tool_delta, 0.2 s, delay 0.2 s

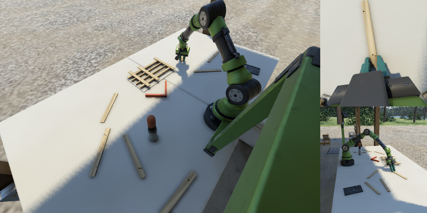R 182 520 873, 17 88 44, 94 0 -35, 22. Camera 1297, 0 80 59, 100 0 0

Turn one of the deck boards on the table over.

R512502475499493501478
